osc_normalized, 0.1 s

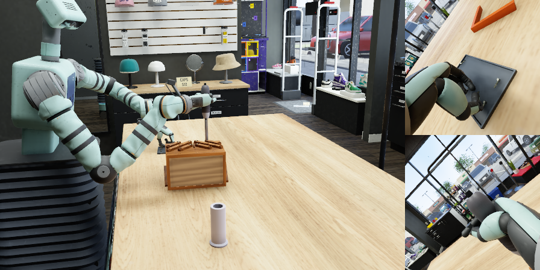R 614 -113 298, 48 88 0, 88 -48 -1, 0, tips 11 47 97, 17 26 96, 5 35 64. L 468 217 7, -2 -4 -100, -90 43 0, 0, tips 15 -30 90, 16 -49 92, 5 -37 62. Base. Camera 354 -1507 543, 16 95 -27, 99 -17 -3

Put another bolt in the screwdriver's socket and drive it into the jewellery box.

[0.000, 0.000, 0.000, 0.000, 0.000, 0.000, 1.00, 0.000, 0.000, 0.000, 0.000, 0.000, 0.000, 0.000, 0.000, 0.000, -0.002, -0.004, -0.006, 0.000, 0.000, 0.000, 1.00, 0.000, 0.000, 0.000, 0.000, 0.000, 0.000, 0.000, 0.000, 0.000, 0.000, 0.000, 0.000]
